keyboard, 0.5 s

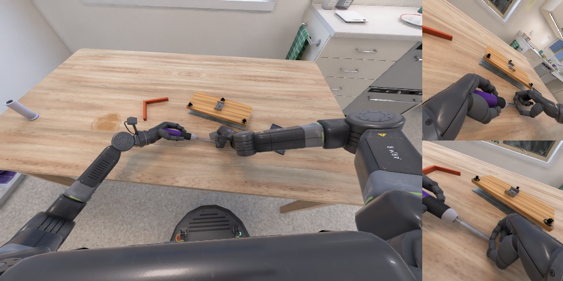R 28 564 348, -38 93 3, 3 -2 100, 0, tips 17 38 106, 20 51 108, 7 45 66, -10 42 59, -22 41 53. L -123 509 352, 93 34 -11, -4 -19 -98, 23, tips 15 -26 124, 23 -63 125, 6 -64 125, -11 -43 56, -22 -42 51. Base. Head -3 53. Camera 560, 0 84 54, 100 -1 0

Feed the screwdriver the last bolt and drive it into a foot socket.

R> d10 w1 thumb 1 -1 1 index -1 1 1 middle 0 -1 2 ring 0 -1 1 little 0 -1 2 L> x15
